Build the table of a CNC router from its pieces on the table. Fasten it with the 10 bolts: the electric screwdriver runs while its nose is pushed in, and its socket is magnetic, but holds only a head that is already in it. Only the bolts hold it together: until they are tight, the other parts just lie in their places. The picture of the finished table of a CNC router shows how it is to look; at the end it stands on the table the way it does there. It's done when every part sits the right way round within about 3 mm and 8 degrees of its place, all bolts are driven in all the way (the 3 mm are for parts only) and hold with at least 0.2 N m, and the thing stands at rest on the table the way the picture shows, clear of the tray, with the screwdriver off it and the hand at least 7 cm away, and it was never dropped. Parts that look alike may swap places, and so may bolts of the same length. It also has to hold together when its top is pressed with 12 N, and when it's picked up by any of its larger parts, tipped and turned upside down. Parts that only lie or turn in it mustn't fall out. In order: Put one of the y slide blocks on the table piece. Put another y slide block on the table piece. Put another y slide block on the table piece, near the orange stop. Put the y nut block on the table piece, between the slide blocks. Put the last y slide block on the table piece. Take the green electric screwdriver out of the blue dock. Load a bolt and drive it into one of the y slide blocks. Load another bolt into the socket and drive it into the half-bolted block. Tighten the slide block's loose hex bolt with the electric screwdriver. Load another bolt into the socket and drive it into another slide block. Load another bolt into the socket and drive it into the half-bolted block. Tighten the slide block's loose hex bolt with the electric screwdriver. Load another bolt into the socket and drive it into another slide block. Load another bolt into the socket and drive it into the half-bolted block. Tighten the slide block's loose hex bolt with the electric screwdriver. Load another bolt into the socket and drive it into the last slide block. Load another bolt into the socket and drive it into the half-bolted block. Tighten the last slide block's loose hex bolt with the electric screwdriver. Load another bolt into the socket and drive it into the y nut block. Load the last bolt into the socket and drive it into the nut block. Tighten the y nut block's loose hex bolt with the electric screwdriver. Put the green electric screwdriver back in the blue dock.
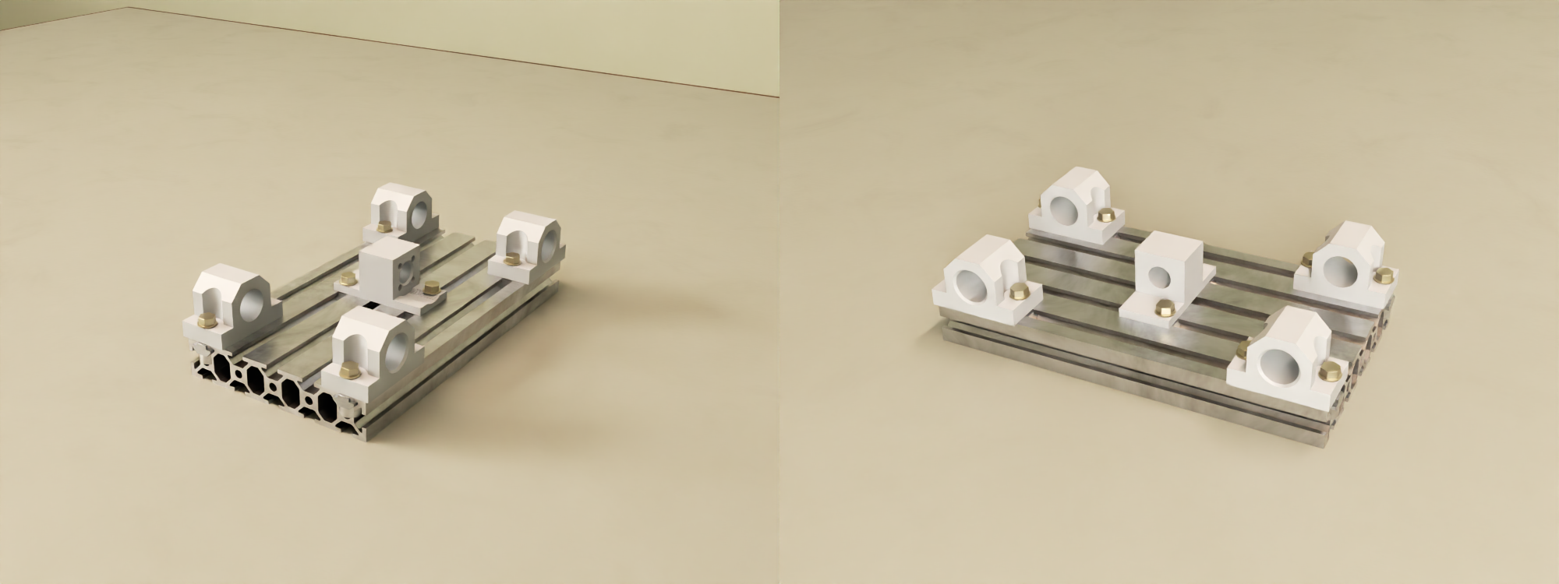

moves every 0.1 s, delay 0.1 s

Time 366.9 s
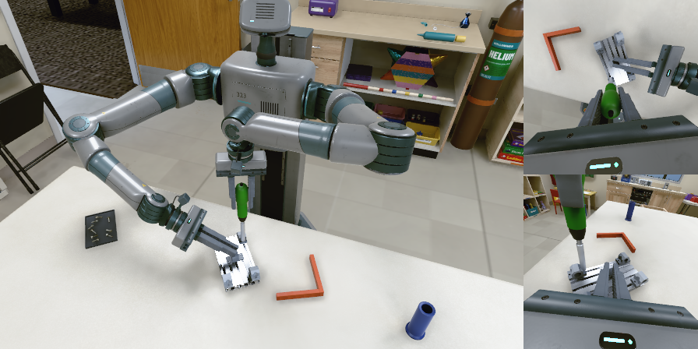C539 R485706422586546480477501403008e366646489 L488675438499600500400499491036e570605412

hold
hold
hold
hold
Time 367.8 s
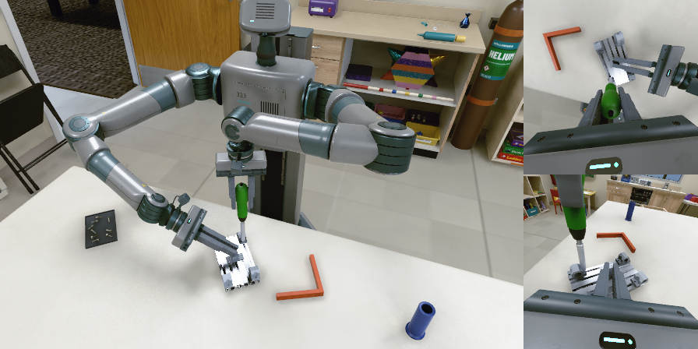C539 R485706422586546480477501403008e366646489 L488675438499600500400499491036e570605412

hold
hold
hold
hold
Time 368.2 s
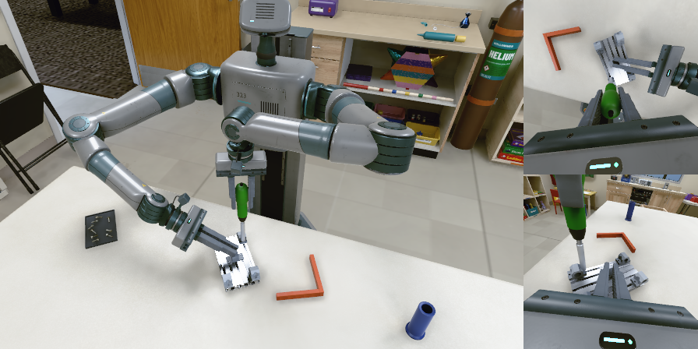C539 R485706422586546480477501403008e366646489 L488675438499600500400499491036e570605412

hold
hold
hold
hold
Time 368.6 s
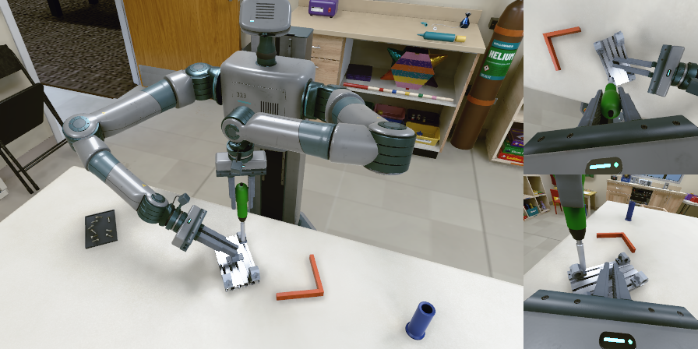C539 R485706422586546480477501403008e366646489 L488675438499600500400499491036e570605412

hold
hold
hold
hold
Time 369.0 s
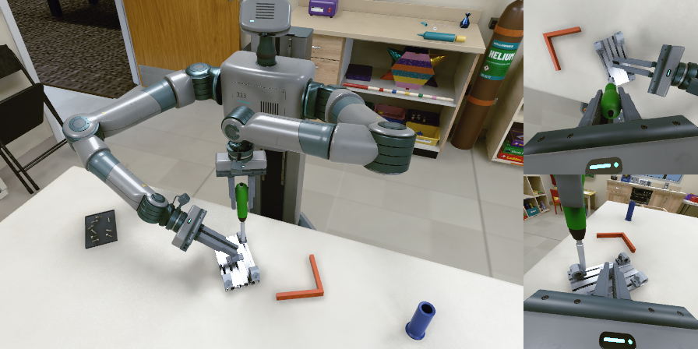C539 R485706422586546480477501403008e366646489 L488675438499600500400499491036e570605412

hold
hold
hold
hold
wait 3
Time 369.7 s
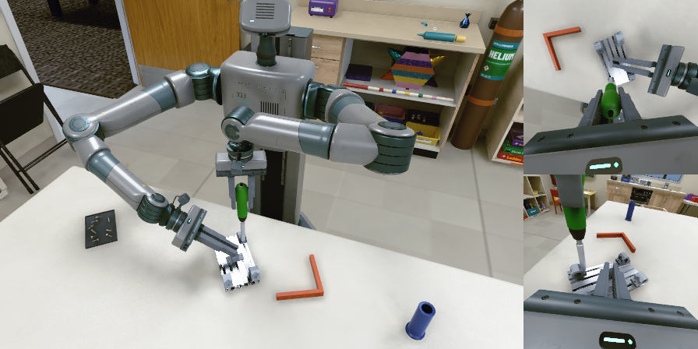C539 R485706422586546480477501403008e366646489 L488675438499600500400499491036e570605412

hold
hold
hold
hold
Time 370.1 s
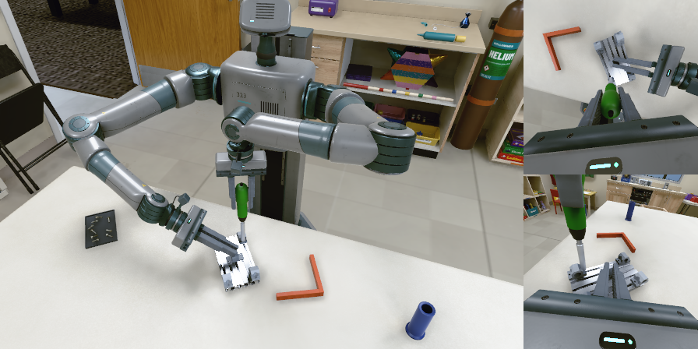C539 R485706422586546480477501403008e366646489 L488675438499600500400499491036e570605412

hold
hold
hold
hold
hold
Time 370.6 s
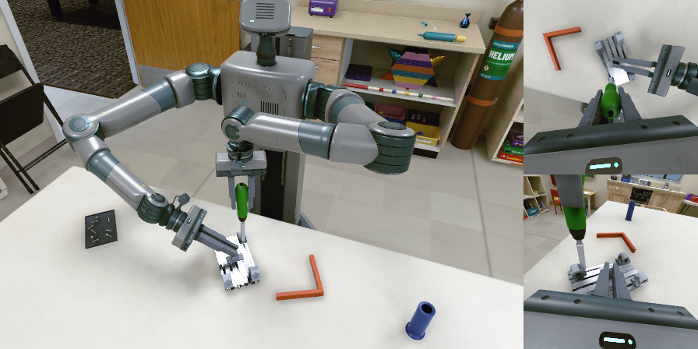C539 R485706422586546480477501403008e366646489 L488675438499600500400499491036e570605412

hold
hold
hold
hold
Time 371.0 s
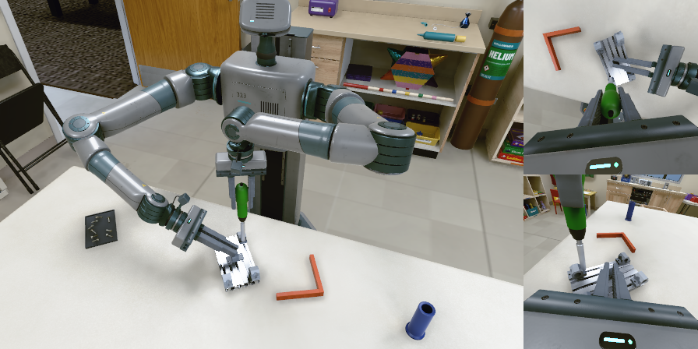C539 R485706422586546480477501403008e366646489 L488675438499600500400499491036e570605412

hold
hold
hold
hold
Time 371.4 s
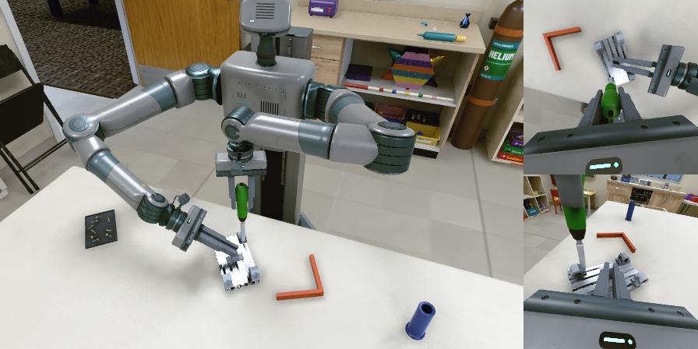C539 R485706422586546480477501403008e366646489 L488675438499600500400499491036e570605412

hold
L500496500
L500493500
L501489500
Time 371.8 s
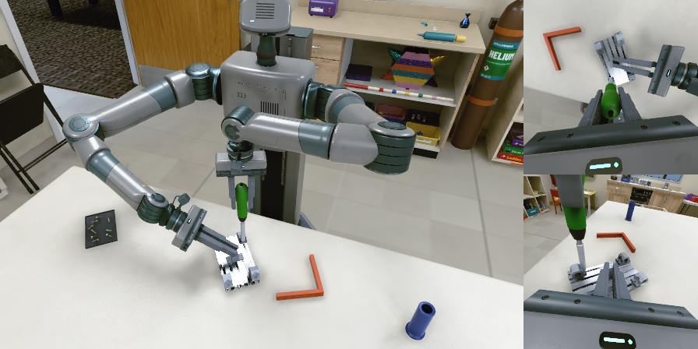C539 R485706422586546480477501403008e366646489 L488674438499600500400499491036e570605412

L501484500
L501478501
L500472501
L500472500
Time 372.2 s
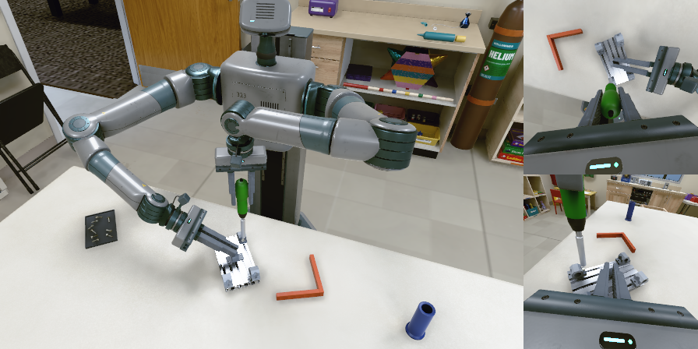C539 R485706422586546480477501403008e366646489 L489669438499600499400499491036e570601413

L500476501
R501498502 L500484501
R501491502
R499479502
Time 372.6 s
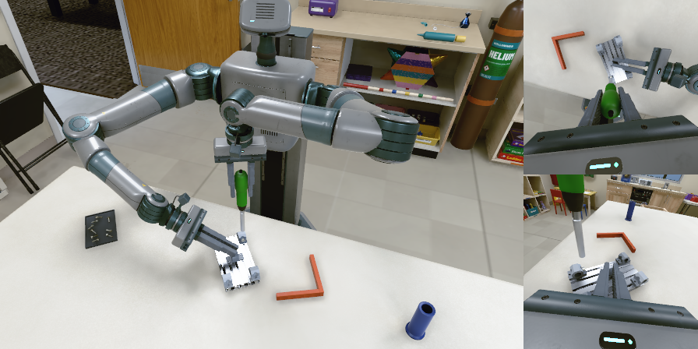C539 R485705422586546480477501403008e366645489 L488663438499600499400499491036e570599414

R495467503501500502500
R483471507502500505500
R469482511504501509500
R453495515506502513500
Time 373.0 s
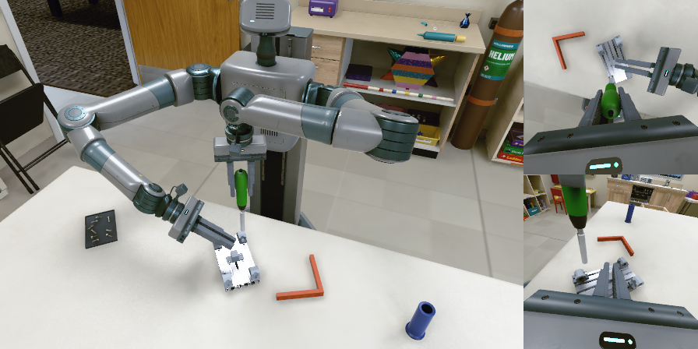C539 R480697424584550480476502403008e364634491 L488663438499600499400499491036e570598414

R441504519508503516500e486452523
R432507521508503518500
R428508522509503519500
R426508522509503520500e491455527
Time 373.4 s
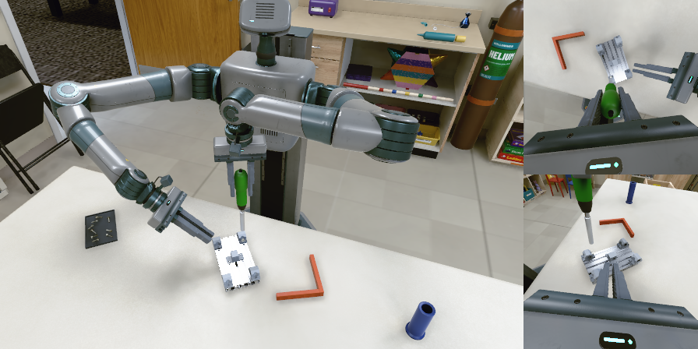C539 R460699430573566482472505404008e359619499 L488663438499600499400499491036e570598414

R426508522509503520500
R427508522508504520500e491475527
R428508522508504520500e487491530
R428509523508504521500e484504531
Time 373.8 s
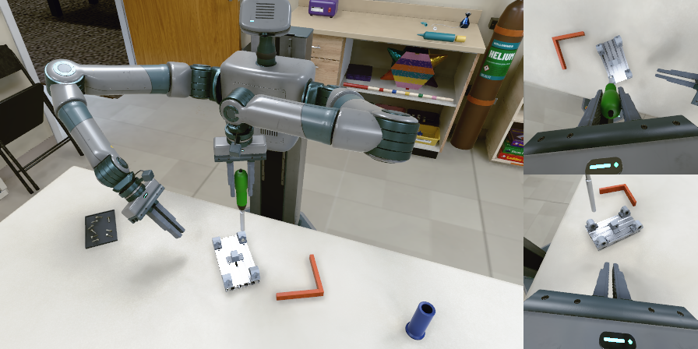C539 R434702437555583487466507406008e355610509 L488663438499600499400499491036e570598414

R426509523508505521500e484508530
R425508523508505521500e486507528
R424508523507505521500e488507527
R424508523507505521500
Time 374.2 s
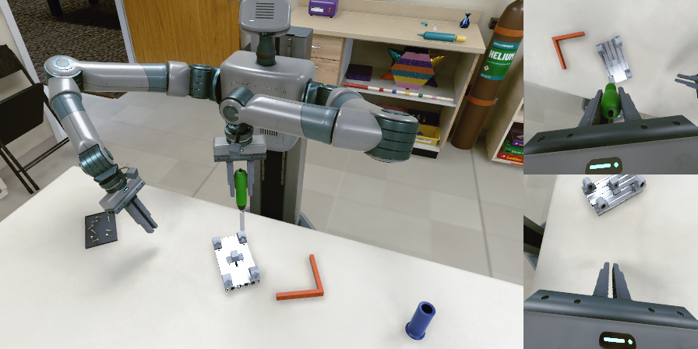C539 R413705443538592491461507408008e350612520 L488663438499600499400499491036e570598414

R425507523507505521500e491507522
R425507523507505521500
R427508522506505521500e493508517
R434508520505505519500e494511515
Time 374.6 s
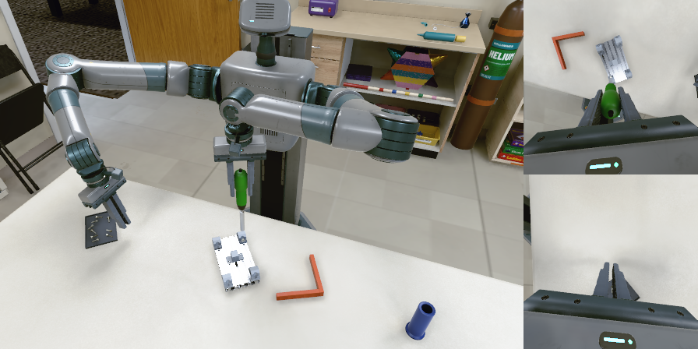C539 R389707450516599496454504411008e347614528 L488663438499600499400499491036e570598414

R445509517504504516500
R462511512503503512500
R477514507
R489512504
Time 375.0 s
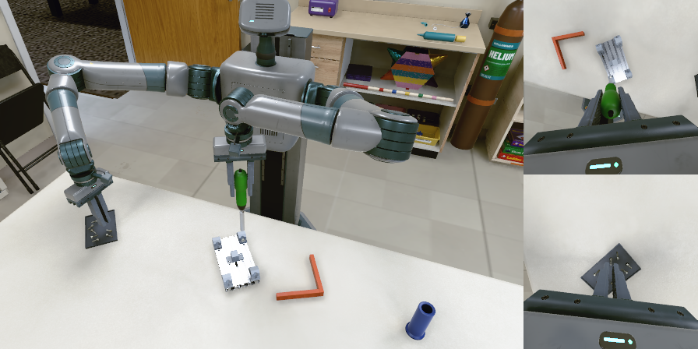C539 R375711454502600499451500413008e346616531 L488663438499600499400499491036e570599414

hold
hold
R501500501500500501500
hold
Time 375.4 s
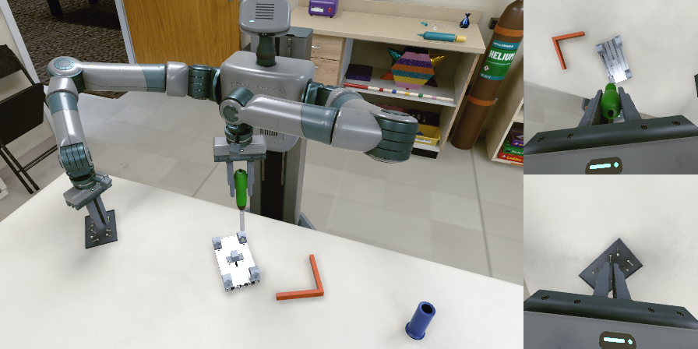C539 R374713455501600500451500413008e345617531 L488663438499600499400499491036e570599414

hold
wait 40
R502499501
R503501502500499500500
R503502501500498500500
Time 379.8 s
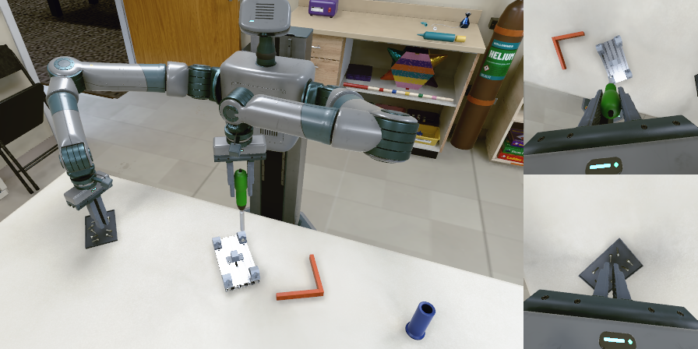C539 R374713455500600500451500413008e346617531 L488663438499600499400499491036e570599414

R504503501
R504503499500497500500
R504503499
R504504499500497500500
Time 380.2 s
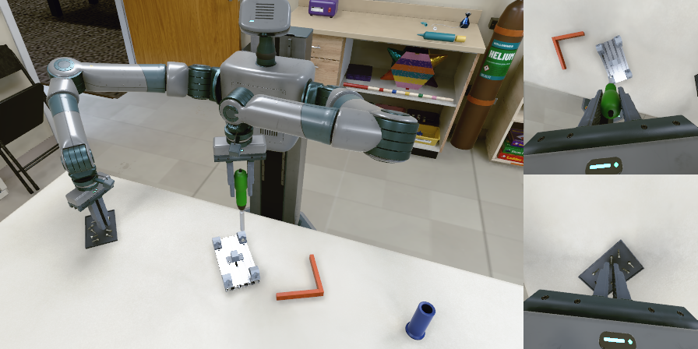C539 R375715455501600500453500411008e346618530 L488663438499600499400499491036e570599414

R504504499
R503504499500498500500
R503505499
R502505499
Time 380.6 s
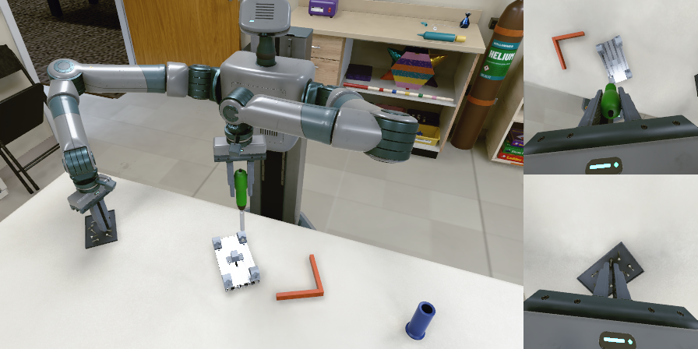C539 R376717454501600500455500411008e346619529 L488663438499600499400499491036e570599414

R502505500
R501504500
R501503500
R501502500
